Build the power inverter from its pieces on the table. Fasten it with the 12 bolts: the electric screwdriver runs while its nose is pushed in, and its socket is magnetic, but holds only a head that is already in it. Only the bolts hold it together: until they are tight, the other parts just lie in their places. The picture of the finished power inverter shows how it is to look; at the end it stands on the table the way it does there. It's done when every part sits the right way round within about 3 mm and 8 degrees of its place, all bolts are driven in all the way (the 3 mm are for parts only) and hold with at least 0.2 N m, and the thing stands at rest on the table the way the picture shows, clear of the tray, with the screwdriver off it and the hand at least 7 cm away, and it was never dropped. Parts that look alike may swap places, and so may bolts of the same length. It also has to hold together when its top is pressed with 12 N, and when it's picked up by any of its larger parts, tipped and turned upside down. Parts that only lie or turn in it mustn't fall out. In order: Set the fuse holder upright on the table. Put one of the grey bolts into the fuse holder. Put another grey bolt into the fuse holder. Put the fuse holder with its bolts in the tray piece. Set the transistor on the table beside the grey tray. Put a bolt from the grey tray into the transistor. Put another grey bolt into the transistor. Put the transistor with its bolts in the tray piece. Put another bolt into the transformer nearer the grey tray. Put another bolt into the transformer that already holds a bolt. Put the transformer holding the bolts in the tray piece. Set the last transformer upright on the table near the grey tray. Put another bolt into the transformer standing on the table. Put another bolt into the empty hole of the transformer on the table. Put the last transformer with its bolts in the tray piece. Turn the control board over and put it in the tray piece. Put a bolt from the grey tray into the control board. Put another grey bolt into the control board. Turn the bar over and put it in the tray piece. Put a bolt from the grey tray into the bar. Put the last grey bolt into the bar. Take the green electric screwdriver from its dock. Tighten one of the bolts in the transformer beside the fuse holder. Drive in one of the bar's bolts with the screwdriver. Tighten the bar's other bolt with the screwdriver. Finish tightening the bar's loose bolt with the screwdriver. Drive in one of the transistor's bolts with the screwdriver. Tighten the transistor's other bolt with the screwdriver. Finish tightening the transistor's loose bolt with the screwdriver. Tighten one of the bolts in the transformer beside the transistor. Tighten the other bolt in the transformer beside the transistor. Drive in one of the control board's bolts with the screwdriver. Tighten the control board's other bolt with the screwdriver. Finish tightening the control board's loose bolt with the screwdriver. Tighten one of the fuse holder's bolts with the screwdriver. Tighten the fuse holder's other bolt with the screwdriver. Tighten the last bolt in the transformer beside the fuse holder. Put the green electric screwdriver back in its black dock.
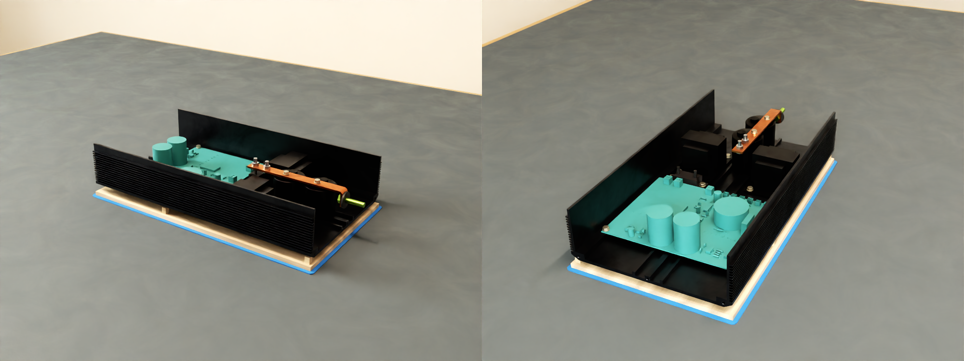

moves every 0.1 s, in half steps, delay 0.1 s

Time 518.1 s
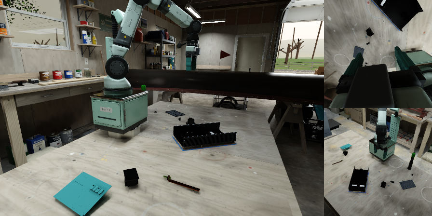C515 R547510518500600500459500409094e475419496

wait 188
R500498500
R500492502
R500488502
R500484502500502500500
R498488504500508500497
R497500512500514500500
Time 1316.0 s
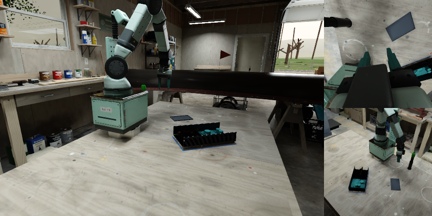C515 R503543562498600508599503490053e485425505

R418474561496508498503
R415476555496508500500
R417476553496506500500
R421478553496506500500
R423482555496506500500e486506534
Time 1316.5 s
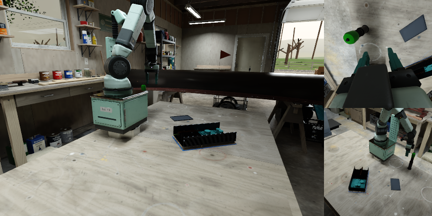C515 R481537577499600503599501483056e475423515

R432488556496506500500e500514538
R449492552498506500505
R465492544498504498500e505516532
R479494530498504500500
R490498517500502500497
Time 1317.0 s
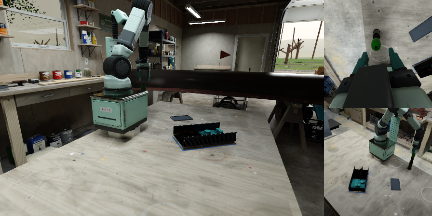C515 R468534590500600500598500478061e476427524

R495502509
R498502502500500500500
R500500500
R500500500
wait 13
R500502500
R502508498
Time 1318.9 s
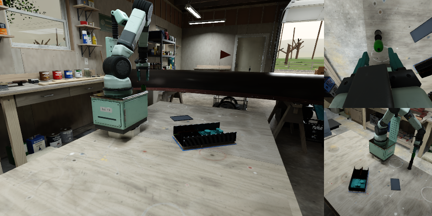C515 R467534591500600500598500478058e476428525

R502518498
R502530498
R500542498
R500552498
R500558498
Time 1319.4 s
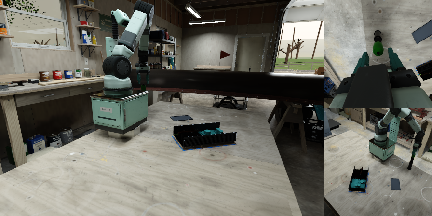C515 R468544590500600500598500478058e478431530

R502556500
R504554500
R502544498
R500534498
R498522498
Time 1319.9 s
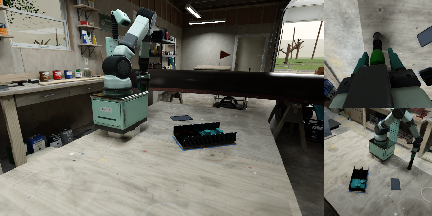C515 R468557590500600500598500478058e480437537

R498510500
R500504500
hold
hold
R500500500500500500460
R500500500500500500460
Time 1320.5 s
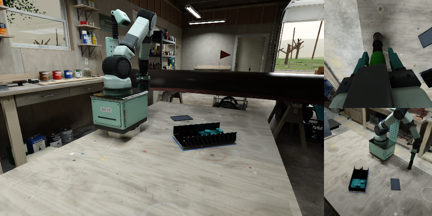C515 R468558590500600500598500478058e480437538

R500500500500500500460
R500500500500500500460
hold
hold
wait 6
R500492500
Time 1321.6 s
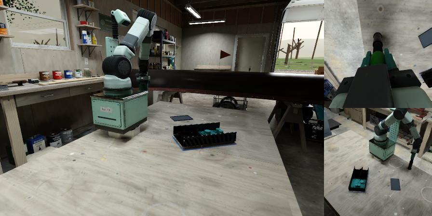C515 R468558590500600500598500478037e480437538

R500482498
R500464498
R500446498
R498430500
R500424500
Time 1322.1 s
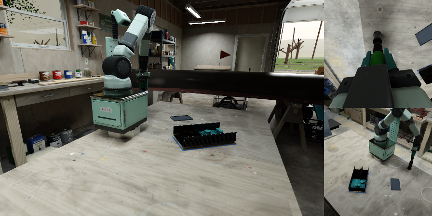C515 R468547589500600500598500478037e478432531

R498422500
R496424502e490476461
R498430502
R500438498e493484469
R500452500
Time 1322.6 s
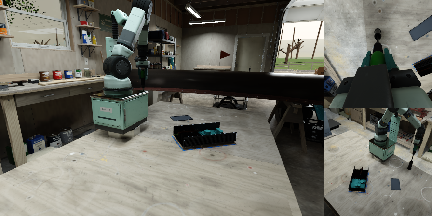C515 R467528589500600500598500478037e475425521

R502468500e502496486
R502484502
hold
R500498500
hold
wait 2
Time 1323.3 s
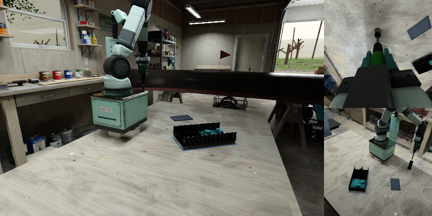C515 R467523589500600500598500478037e475425519

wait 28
R502498498
R509498493500502500500
R521498486500504500500
R536500476500508500500
R551500468500512500500
R566502459500514500500
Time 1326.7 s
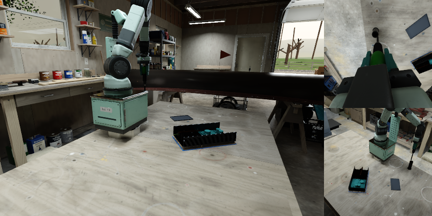C515 R473524585500600500597500474037e475423514

R578504455500518500500
R586502455500520500500
R593500450500520500500
R590498444500520500500
R584496439498520498500
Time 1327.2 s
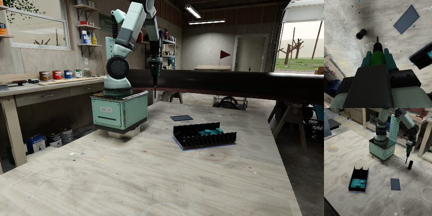C515 R496525573499600501591501458037e478422505

R583494435498520498500
R579494433500520500500
R579496427500520500500
R574496422500520498500
R569496416500520500500
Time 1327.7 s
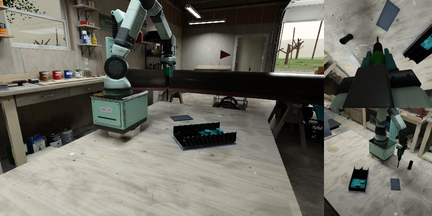C515 R518524554500600500581500441037e479421496

R561500415500520500500
R557502413498520500500
R555502410498520500500
R548500408500520500500
R542498405500520498500
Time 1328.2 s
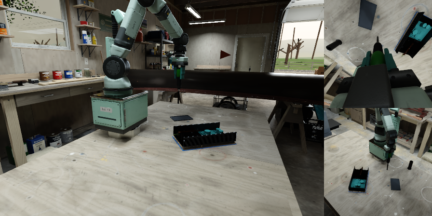C515 R534524530499600500568501427037e480421488

R536496404500520498500
R530496404500520500500
R525498399498520500500
R519498395498520500500
R515494394500520500500
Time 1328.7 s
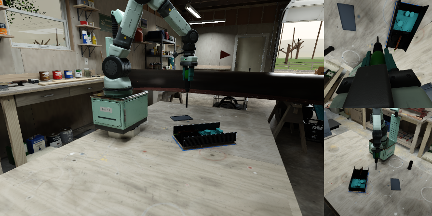C515 R542524503500600500553500415037e478420481

R512494392500520500500
R505496395500520500500
R497502398498520500500e492502467
R495506402498520500500
R496516410500516500500
